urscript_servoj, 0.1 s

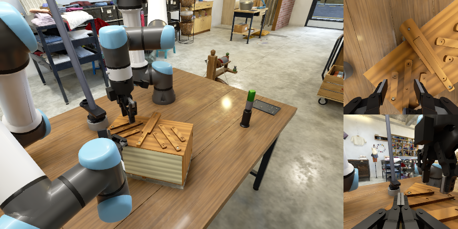R joints 9 29 99 39 55 1, 333 -104 189, -90 44 -2, 44 90 0, 0. L joints 43 1 108 110 90 -57, 321 -2 218, 0 0 -100, 99 -17 0, 55. Camera 854 -306 619, -58 58 -57, 72 70 -3
servoj([0.1520, 0.5042, 1.7326, 0.6832, 0.9614, 0.0121]) # right
rq_move(255) # right
servoj([0.7475, 0.0194, 1.8909, 1.9145, 1.5779, -0.9962]) # left
rq_move(92) # left

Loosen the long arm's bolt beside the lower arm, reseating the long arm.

servoj([0.1521, 0.5040, 1.7348, 0.6911, 0.9622, 0.0143]) # right
